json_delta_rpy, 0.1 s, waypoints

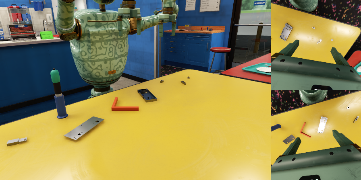R 410 -35 350, 0 0 -100, 0 100 0, 110. L 391 285 323, 0 0 -100, -1 100 0, 110. Base. Camera 1205 -682 411, -72 61 -35, 65 76 -3

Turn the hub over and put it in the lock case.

{"right": {"position": {"x": 0.2, "y": 0.1, "z": -0.1}}, "left": {"position": {"x": -0.4, "y": -1.0, "z": -7.0}, "rotation": {"roll": 0.0, "pitch": 0.0, "yaw": -3.2}}, "base": {"forward": 0.0, "left": 0.3, "turn_left": 0.0}}
